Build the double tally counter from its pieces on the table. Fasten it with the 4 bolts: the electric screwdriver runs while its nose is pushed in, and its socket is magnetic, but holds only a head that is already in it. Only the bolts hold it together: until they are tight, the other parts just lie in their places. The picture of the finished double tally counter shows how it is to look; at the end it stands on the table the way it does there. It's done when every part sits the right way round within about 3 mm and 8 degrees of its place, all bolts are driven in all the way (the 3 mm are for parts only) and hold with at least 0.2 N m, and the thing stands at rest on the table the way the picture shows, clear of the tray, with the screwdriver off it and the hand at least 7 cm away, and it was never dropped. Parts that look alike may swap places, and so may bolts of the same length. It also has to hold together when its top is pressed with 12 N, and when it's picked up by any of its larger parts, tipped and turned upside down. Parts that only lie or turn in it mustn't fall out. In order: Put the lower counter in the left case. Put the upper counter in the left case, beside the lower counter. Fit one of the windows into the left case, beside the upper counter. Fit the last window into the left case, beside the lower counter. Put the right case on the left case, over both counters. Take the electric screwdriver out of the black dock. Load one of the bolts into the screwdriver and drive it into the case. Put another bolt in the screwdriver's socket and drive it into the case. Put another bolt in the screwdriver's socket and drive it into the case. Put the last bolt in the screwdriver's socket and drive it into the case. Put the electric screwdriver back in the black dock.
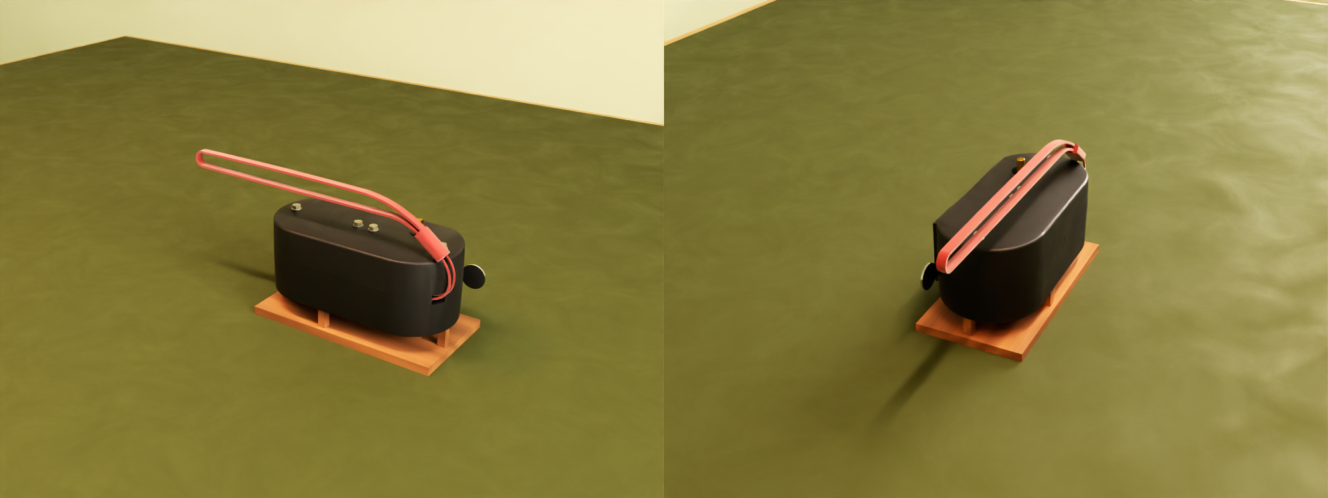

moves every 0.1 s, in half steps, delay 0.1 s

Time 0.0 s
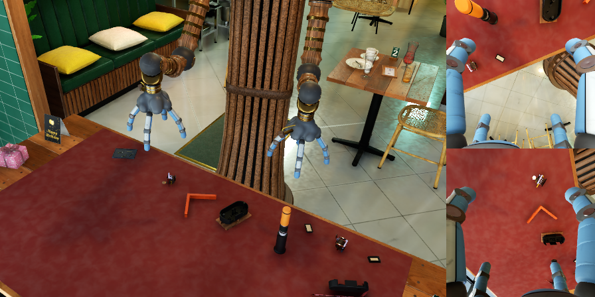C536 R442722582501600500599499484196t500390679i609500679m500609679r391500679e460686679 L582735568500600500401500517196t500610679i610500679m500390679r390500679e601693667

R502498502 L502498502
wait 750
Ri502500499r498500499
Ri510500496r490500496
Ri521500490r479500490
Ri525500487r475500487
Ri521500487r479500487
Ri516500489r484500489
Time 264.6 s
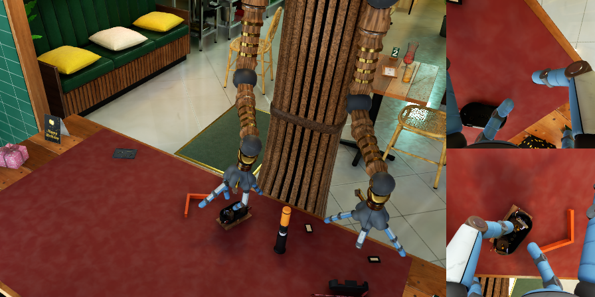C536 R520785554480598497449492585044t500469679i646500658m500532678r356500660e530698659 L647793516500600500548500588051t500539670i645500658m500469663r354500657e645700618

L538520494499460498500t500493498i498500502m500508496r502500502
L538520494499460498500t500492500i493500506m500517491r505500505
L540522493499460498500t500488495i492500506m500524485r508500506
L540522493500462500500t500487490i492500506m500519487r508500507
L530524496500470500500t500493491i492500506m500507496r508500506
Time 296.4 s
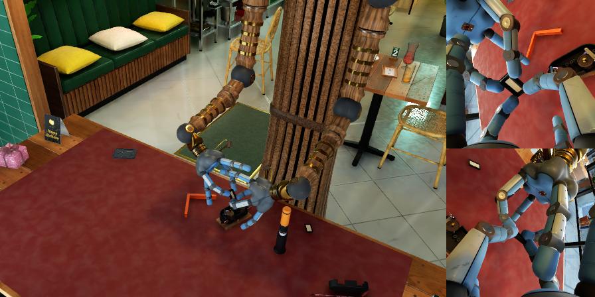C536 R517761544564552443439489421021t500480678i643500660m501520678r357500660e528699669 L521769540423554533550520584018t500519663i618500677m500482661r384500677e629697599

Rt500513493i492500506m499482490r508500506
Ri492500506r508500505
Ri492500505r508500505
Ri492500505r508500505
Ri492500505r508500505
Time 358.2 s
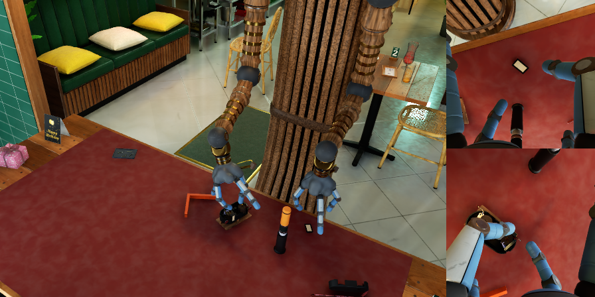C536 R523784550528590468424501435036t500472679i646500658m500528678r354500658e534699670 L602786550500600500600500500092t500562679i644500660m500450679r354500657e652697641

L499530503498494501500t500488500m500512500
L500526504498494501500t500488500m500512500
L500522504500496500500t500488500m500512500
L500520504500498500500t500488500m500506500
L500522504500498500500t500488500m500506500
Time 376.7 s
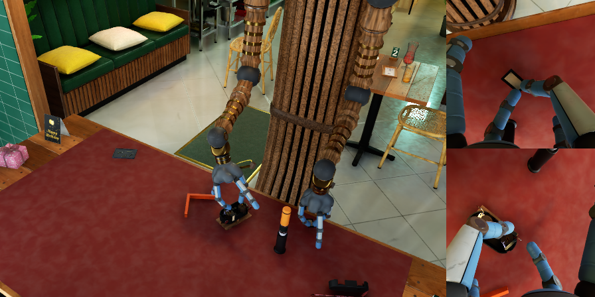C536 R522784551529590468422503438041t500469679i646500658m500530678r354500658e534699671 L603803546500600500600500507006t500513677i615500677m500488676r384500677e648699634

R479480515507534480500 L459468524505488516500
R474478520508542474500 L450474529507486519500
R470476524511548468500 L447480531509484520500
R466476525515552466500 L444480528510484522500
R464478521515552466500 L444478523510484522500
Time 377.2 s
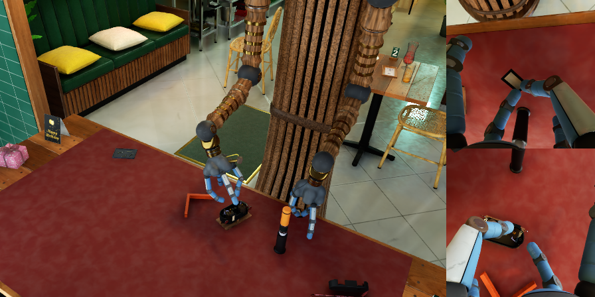C536 R515778555537585463408527472042t500469679i646500658m500531679r354500658e536700673 L590796553484599504597515520006t500513677i615500677m500488676r384500677e649698638

R467474522515550463500 L447474520510484522500
R468470524515550463500 L449474516510484522500
R469470525515550463500 L451474515512486521500
R469474525517548462500 L454472513512486521500
R468476524519546461500 L457470509512486521500
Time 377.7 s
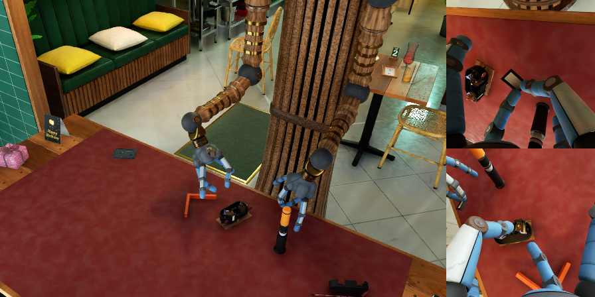C536 R506770561545577455422559523042t500469679i646500658m500531679r354500658e536700675 L575789558465593511588529536005t500513677i615500677m500488676r384500677e649698639

R465478523521546460500 L459470505515486521500
R466476525521544457500 L460470503515486521500
R466474525521544457500 L460472503514486520500
R466472525521542457500 L457474502514486520500
R464470526521540457500 L454474501514486520500
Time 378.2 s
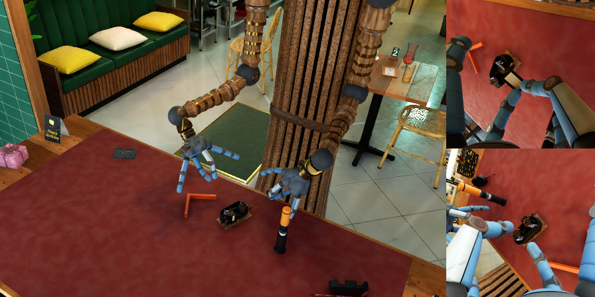C536 R497763567553567448469572562042t500469679i646500658m500531679r354500658e534700675 L562781559446583516576539553005t500513677i615500677m500488676r384500677e647698638

R464472526523540456500 L450474502512486521500
R464474526522540455500 L443476501515486521500
R465474523522538455500 L436476494515488521500
R472478516523536456500 L429480486514488520500
R495496496520528463500 L415488478513488518500
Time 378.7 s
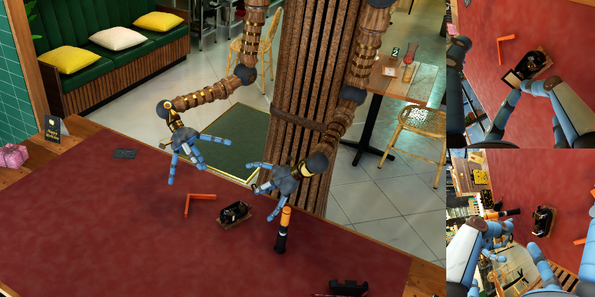C536 R487755573558556440525557578042t500469679i646500658m500531679r354500658e531700675 L545774558430569519560543567005t500513677i615500677m500488676r384500677e645699634

R518516475516520472500 L407496471513490518500
R537530460508510486500 L405502465511492515500
R547538454 L412508464509494511500
R550536455 L422510467507494508500
R541530460 L436510475504496507500
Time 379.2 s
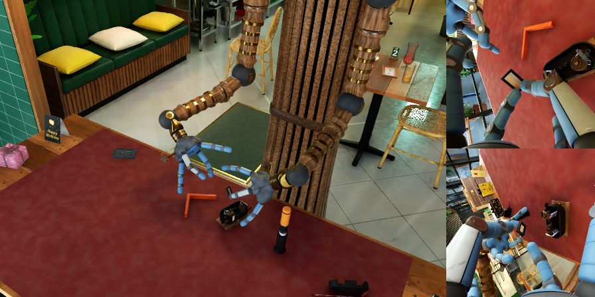C536 R494762564560551438544543579042t500469679i646500658m500531679r354500658e529699673 L519774550420557520549542576005t500513677i615500677m500488676r384500677e637700616

R528520472 L458506483503498505500
R517512485 L476502491
R509504495 L491500496498498501500
hold
hold
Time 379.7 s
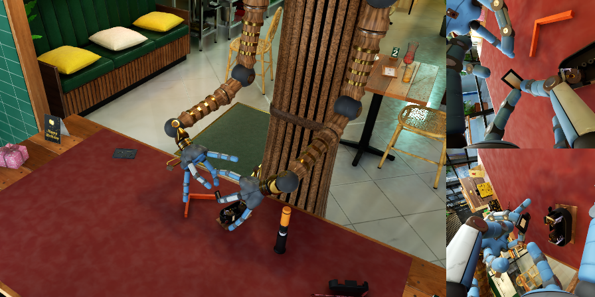C536 R499766558559551438544544578042t500469679i646500658m500531679r354500658e529699672 L510776546418554520547541578005t500513677i615500677m500488676r384500677e632698605

hold
R503500501
hold
hold
hold
hold
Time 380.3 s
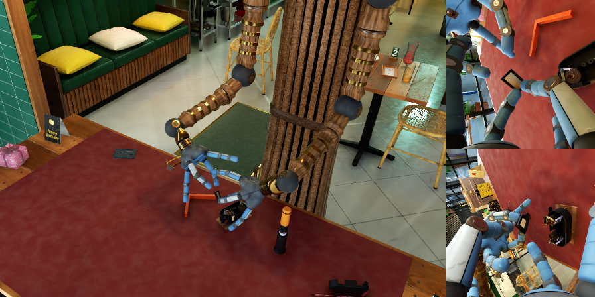C536 R499766558559551438544544578042t500469679i646500658m500531679r354500658e529699672 L511776546418555519546542578005t500513677i615500677m500488676r384500677e632698605

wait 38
R502502496499500498500
R504510491499498498500
R510516485499496498500
R515518482 L501498502
R517516485
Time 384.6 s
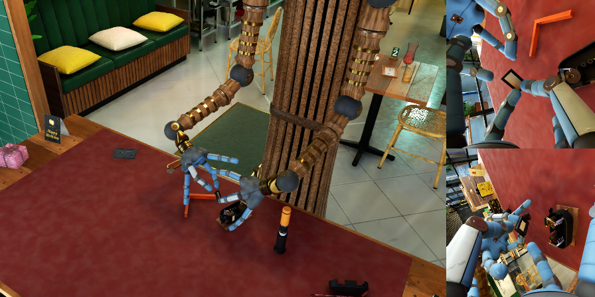C536 R500769556561550438543544579042t500469679i646500658m500531679r354500658e526699670 L511776546418555519546542578005t500513677i615500677m500488676r384500677e632699605

R513508490500500500500
R509502495
R505500497
R504502500
R502502499
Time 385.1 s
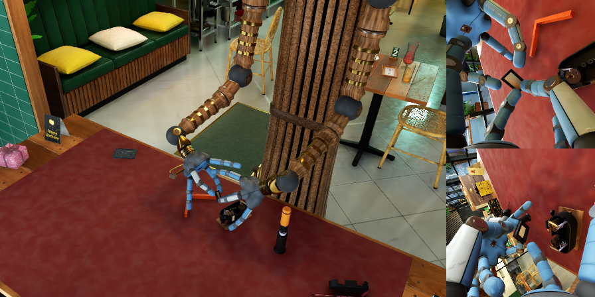C536 R503771553561550439543544579042t500469679i646500658m500531679r354500658e525699668 L511776546418555519546542578005t500513677i615500677m500488676r384500677e632699605

R502500499
hold
R503500501t500501500
Rt500505500m500496500
hold
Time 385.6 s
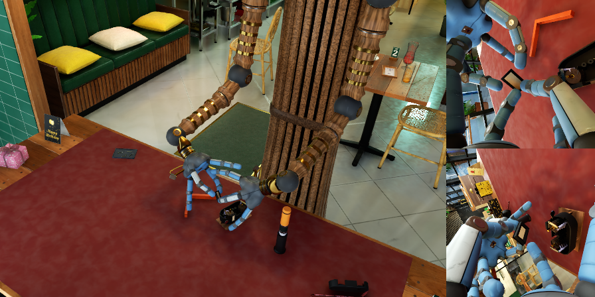C536 R503772553561550439543544579042t500469679i646500658m500531679r354500658e525699668 L511776546418555519546542578005t500513677i615500677m500488676r384500677e632699605

Rt500505500m500496500
Rt500505500m500495500
Rt500504500
Rt500505500m500495500
Rt500505500m500495500
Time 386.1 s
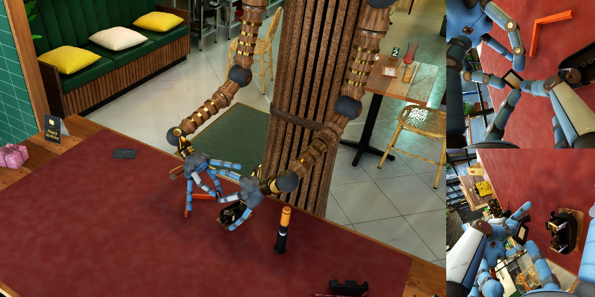C536 R503772553561550439543544579028t500477679i646500658m500525679r354500658e525699668 L511776546418555519546542578005t500513677i615500677m500488676r384500677e632699605

Rt500505500m500495500
Rt500501500m500499500
Rt500505496i498500502m500491495r503500502
Rt500511493i493500506m500483490r507500506
Rt500514492m500480488r508500506
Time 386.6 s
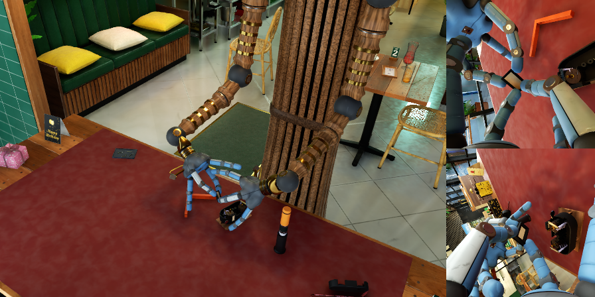C536 R503772553561550439543544579020t500481679i645500659m500521679r356500659e525699668 L511776546418554519546542578005t500513677i615500677m501488676r384500677e632699605

Ri492500506r508500506
Ri492500506r508500506
Ri492500506r508500505
Ri492500505r508500505
Ri492500505r508500505
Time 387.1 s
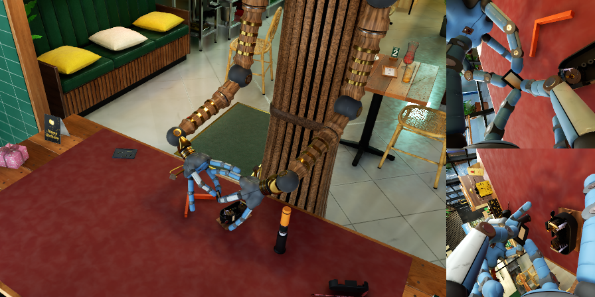C536 R503772553561550439543544579019t500481678i632500668m500520678r368500668e525699668 L511776546418554519546542578005t500513677i615500677m501488676r384500677e632699605

Ri492500505r508500505
Ri492500504r508500505
R501498502i494500503m499481489r508500505
Ri496500502r508500505
Ri495500502r508500505
hold
